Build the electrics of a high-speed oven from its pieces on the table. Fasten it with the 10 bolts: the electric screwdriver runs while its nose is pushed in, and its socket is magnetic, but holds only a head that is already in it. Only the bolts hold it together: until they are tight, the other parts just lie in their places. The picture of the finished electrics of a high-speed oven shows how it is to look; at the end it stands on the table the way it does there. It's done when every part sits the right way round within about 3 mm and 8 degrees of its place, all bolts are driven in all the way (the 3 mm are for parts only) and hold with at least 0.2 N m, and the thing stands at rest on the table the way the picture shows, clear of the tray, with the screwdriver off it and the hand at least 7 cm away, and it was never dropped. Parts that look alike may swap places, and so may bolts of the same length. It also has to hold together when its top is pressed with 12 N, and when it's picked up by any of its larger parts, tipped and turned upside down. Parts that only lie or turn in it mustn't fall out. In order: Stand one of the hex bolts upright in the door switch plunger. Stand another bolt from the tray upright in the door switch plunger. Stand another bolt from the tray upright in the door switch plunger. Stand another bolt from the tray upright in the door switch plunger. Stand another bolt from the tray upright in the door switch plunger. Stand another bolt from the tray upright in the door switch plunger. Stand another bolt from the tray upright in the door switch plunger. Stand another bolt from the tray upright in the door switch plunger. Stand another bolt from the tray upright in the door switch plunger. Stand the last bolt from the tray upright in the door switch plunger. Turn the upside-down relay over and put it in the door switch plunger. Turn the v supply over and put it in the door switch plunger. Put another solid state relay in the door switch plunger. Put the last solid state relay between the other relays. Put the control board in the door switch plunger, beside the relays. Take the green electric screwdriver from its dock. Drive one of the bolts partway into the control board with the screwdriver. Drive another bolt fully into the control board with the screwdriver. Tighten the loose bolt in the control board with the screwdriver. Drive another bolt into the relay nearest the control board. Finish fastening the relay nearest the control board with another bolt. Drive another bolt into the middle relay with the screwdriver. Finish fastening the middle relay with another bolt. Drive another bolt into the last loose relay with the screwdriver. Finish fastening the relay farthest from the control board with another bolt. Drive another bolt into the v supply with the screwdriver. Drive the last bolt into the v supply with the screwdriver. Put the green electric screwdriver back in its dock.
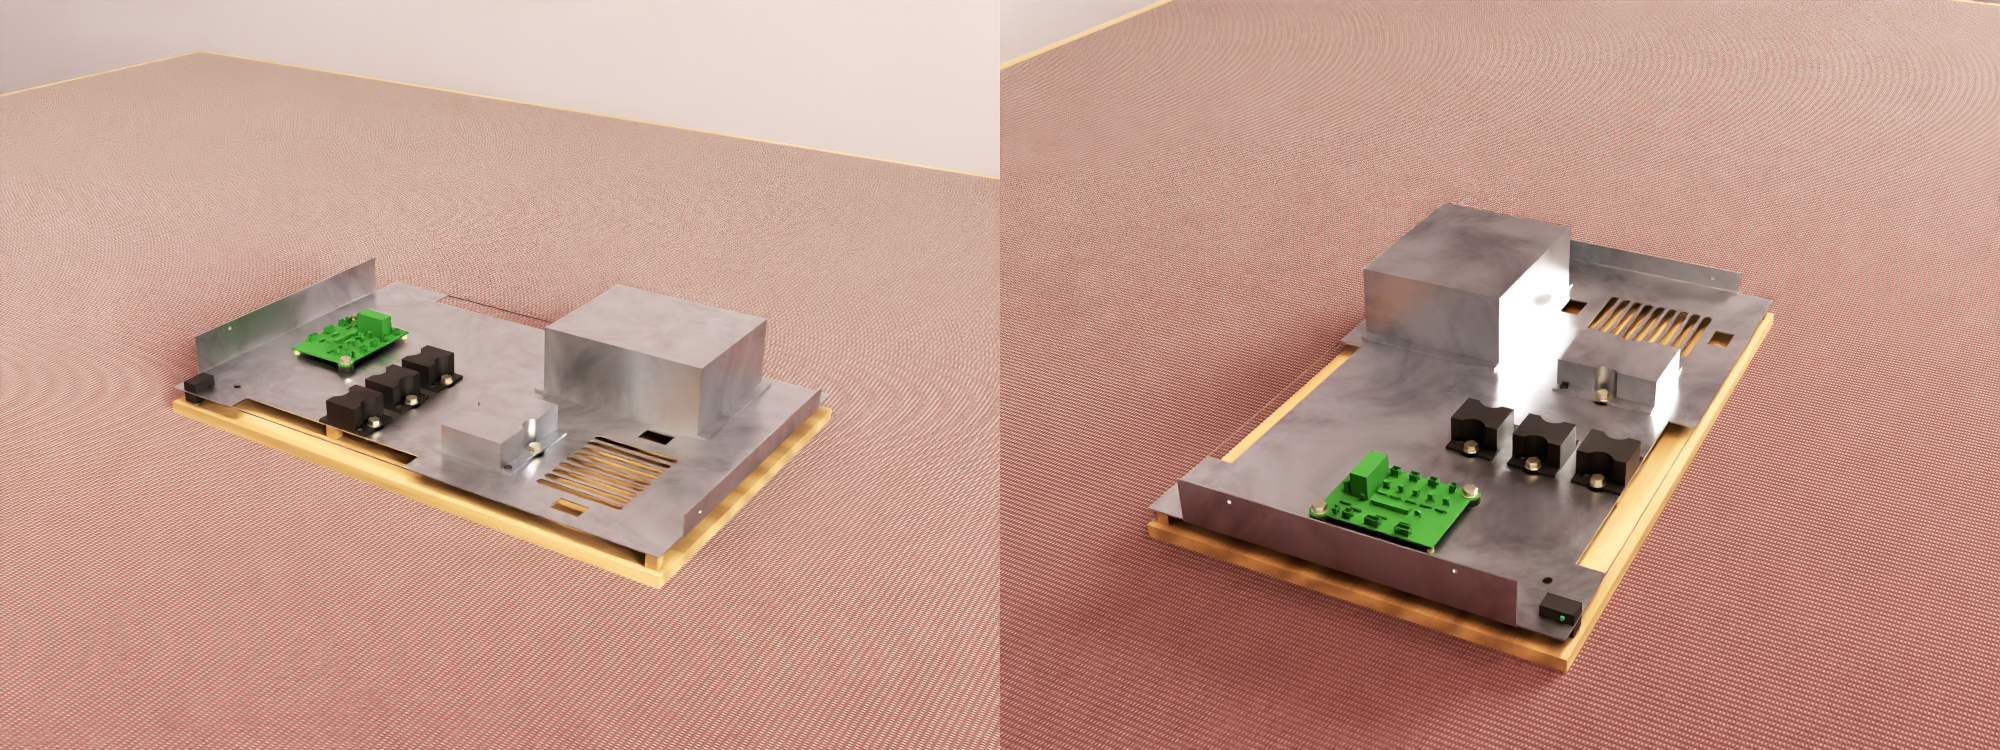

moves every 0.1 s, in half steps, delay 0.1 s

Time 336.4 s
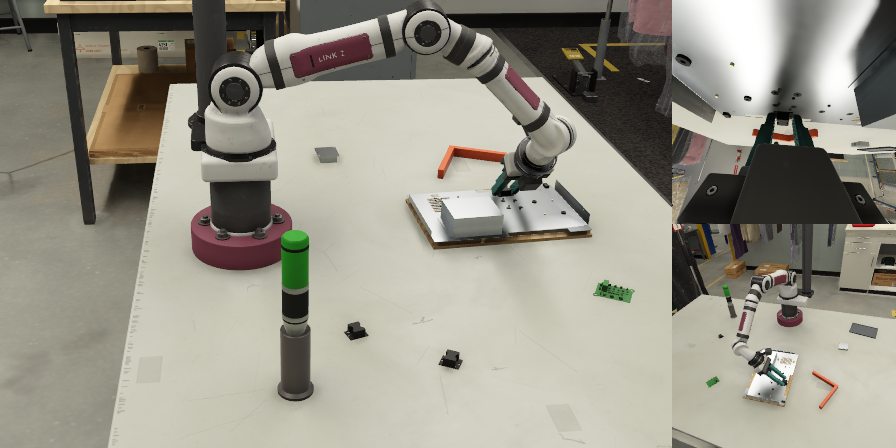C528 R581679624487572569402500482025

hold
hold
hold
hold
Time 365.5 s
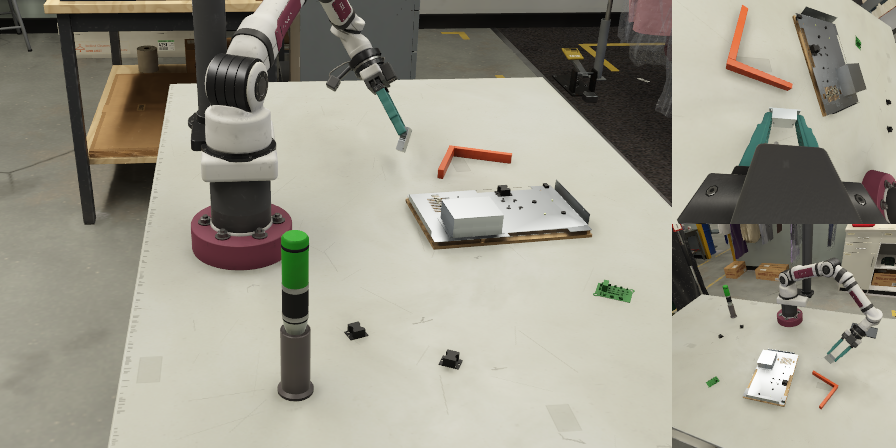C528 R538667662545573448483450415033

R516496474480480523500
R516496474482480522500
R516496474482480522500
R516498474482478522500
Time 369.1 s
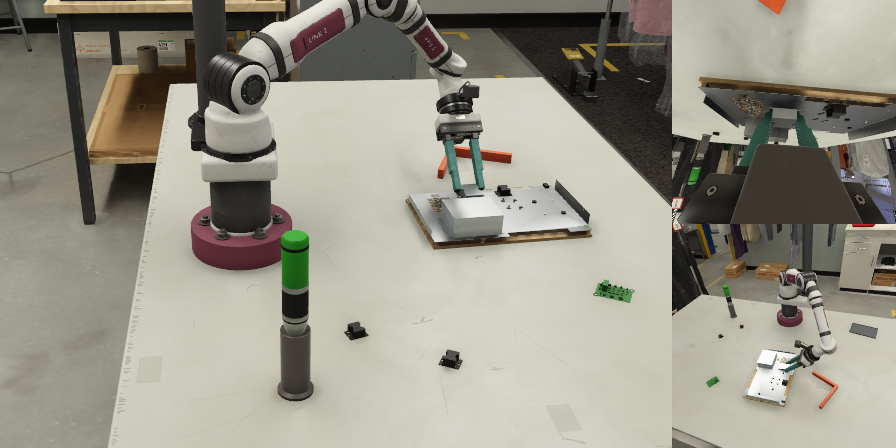C528 R564676618513570430598500518033

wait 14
R501502502
R503504501
R503506501502500499500
R503508501
R500508500
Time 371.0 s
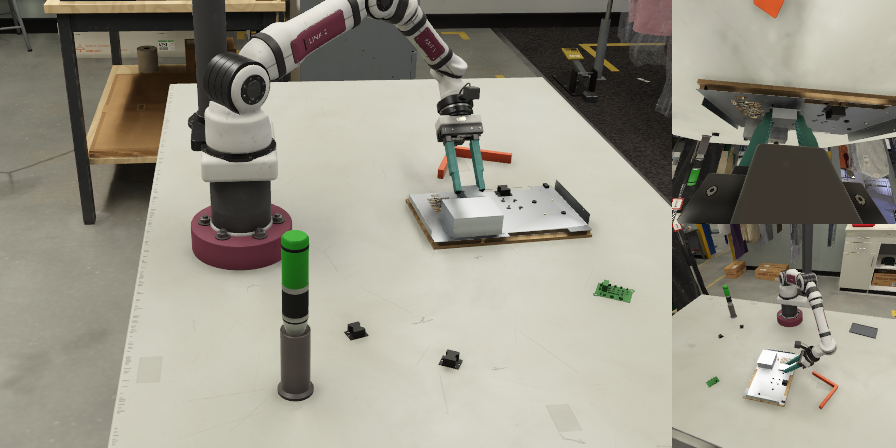C528 R565677618513570430598499518033

R500506500
R500504500
hold
R500502500
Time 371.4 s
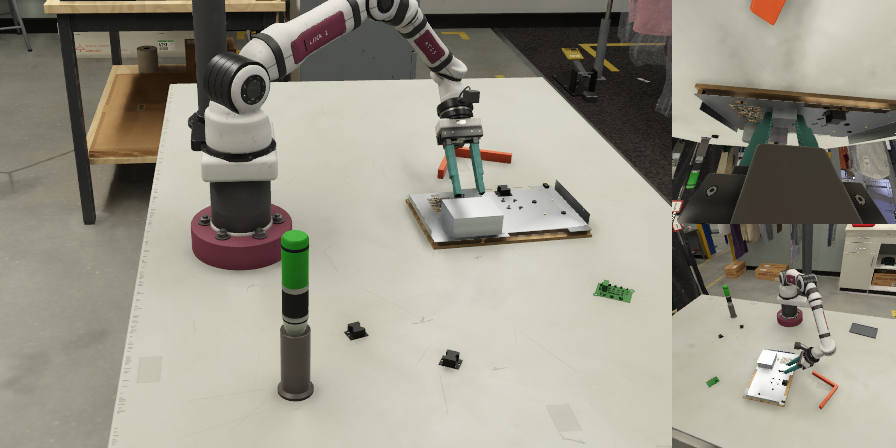C528 R565678618513570430598499518033

hold
hold
hold
hold
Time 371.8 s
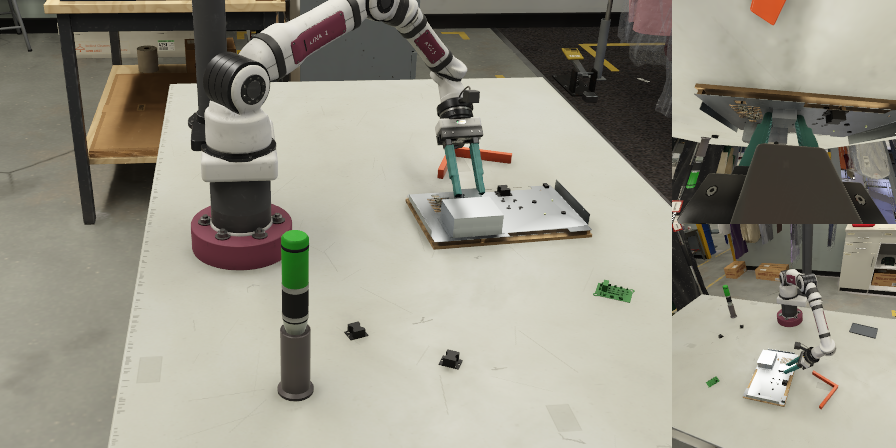C528 R565678618513570430598499518033

R500502500503500501514
R500502500503500501507
R500502500500500500500
hold
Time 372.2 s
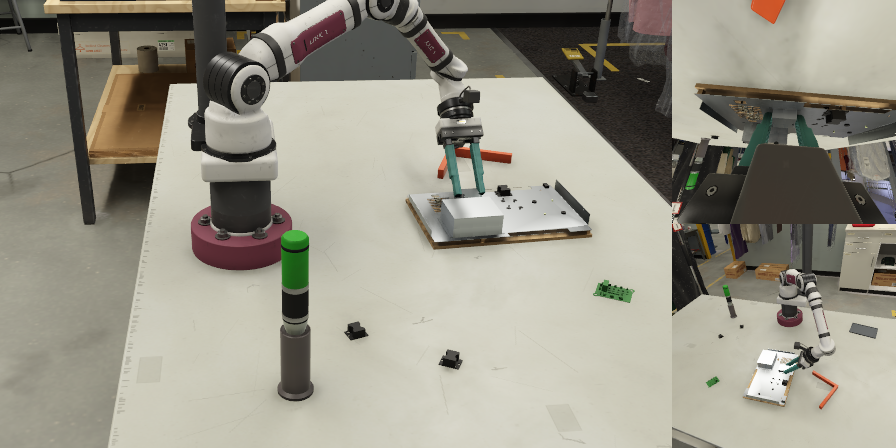C528 R565679618513571431598499518047

hold
hold
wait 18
R499496503
R500490504
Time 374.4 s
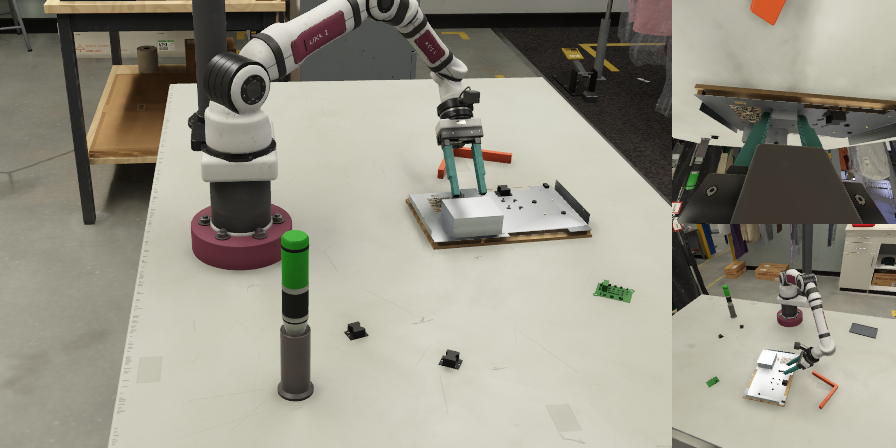C528 R565678618513571431598499518040

R498482510
R496474511
R493464499500502500500
R486460480503506501500
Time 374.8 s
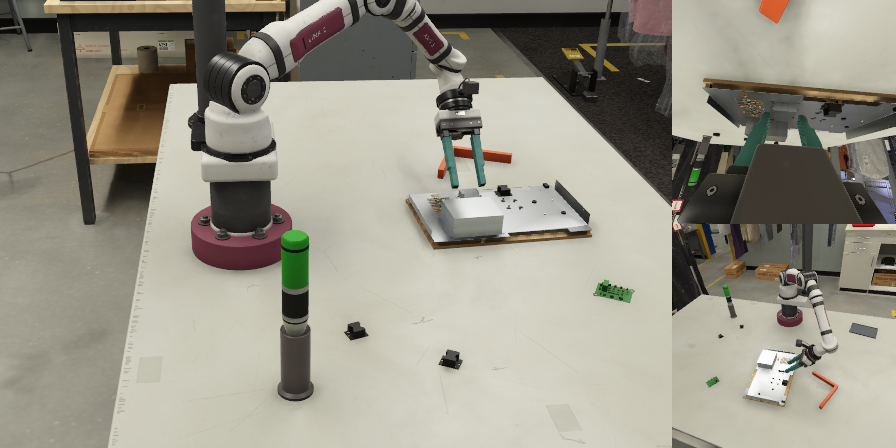C528 R563672619513571431599499517040

R478466453508516503500
R470476428511524504500
R467480411513530503500
R466482405515534504500
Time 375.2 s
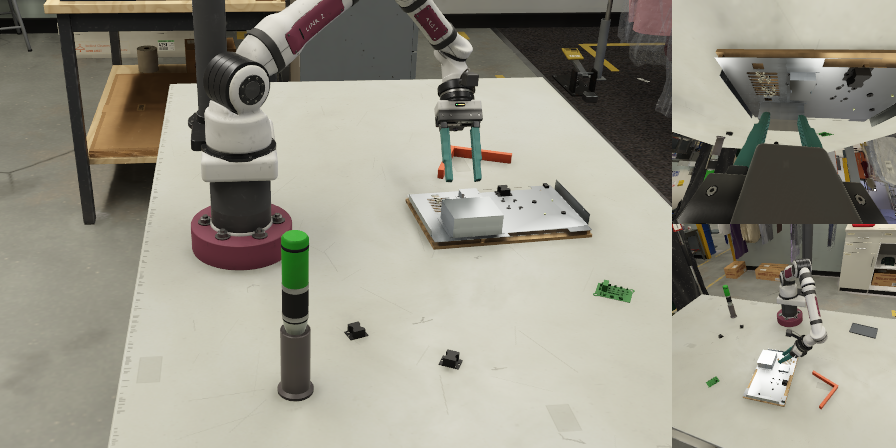C528 R558667605502577436600500502040

R464484402515534504500
R463484400514534502503
R461484401515534499500
R461486401514534497500
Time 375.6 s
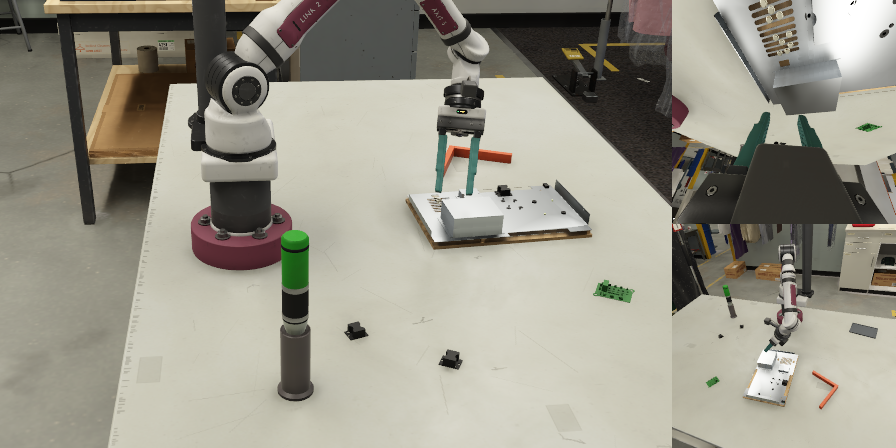C528 R551663584487584448598501478042

R461490403514534497496
R461494405514534497500
R462496407513534496500
R462496407511534495500
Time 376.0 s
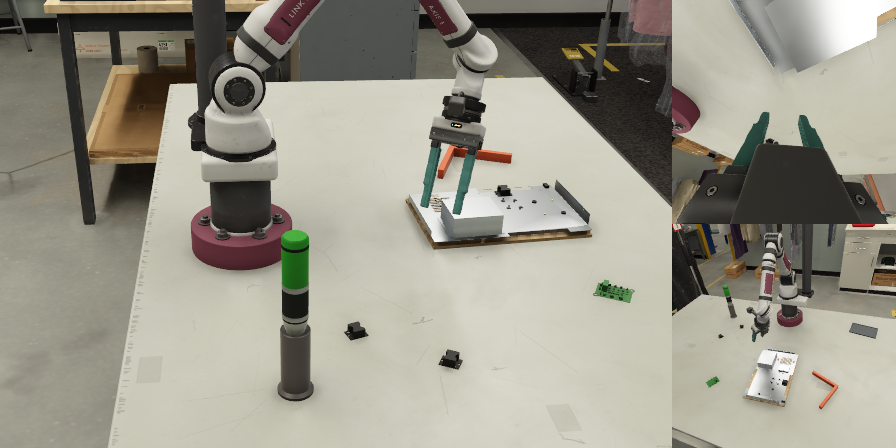C528 R541662561478591465588502452038

R461494405510534493500
R461496405509532491500
R456500408511532490500
R451502411511532490500
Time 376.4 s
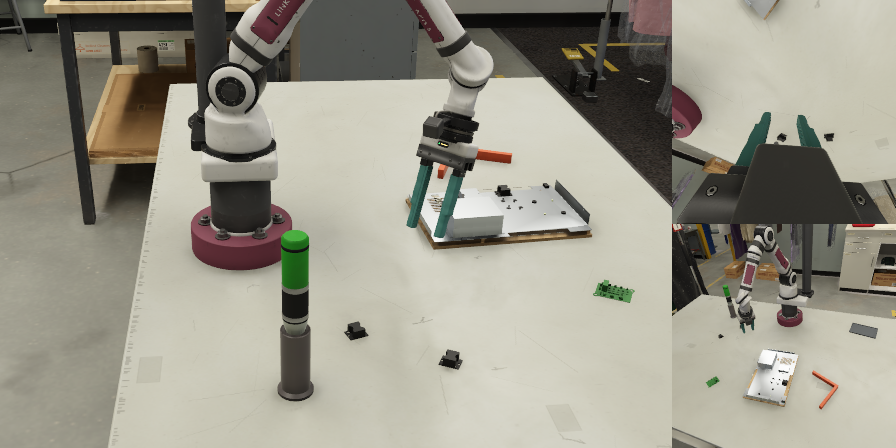C528 R534661543477595477575502434038

R445502413508532489500
R443504417505532488500
R439504419505534488500
R436506422505532488500
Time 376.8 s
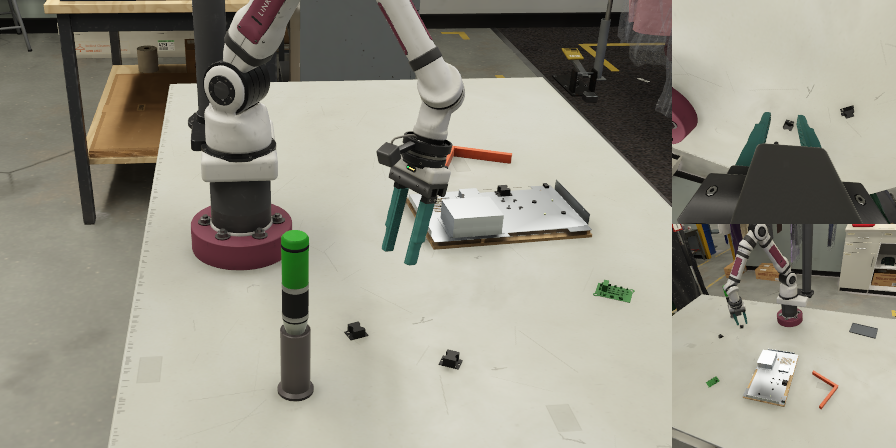C528 R522662526483598490557502418038

R441520431504528489500
R452536444503524492500
R468550462500514496500
R484554481497506499500
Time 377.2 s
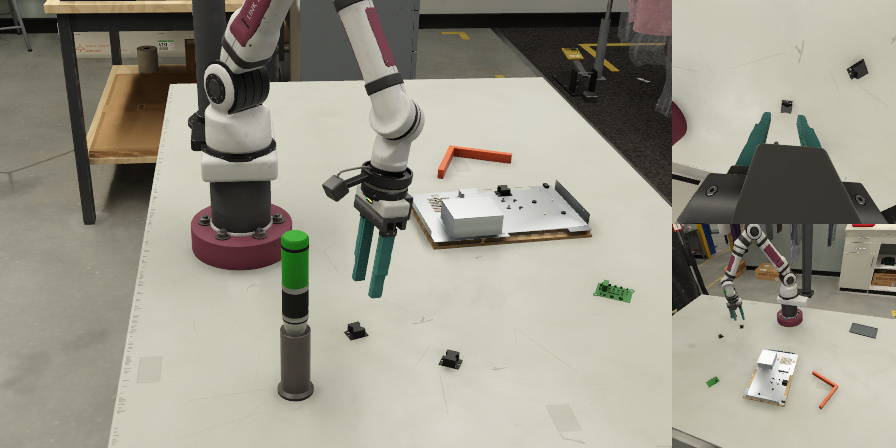C528 R511671513488599496543501410038

R491548491
R495536494
R496522497
R500512500
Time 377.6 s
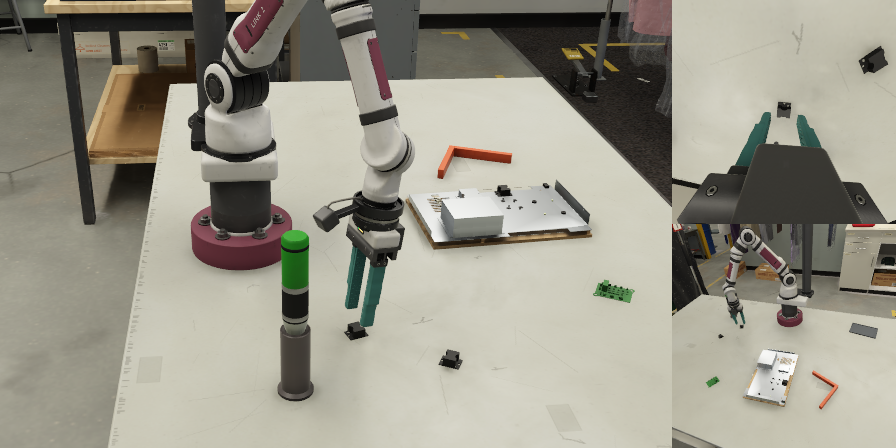C528 R510677512488599495542500409038

R500506500
R500502500
hold
hold
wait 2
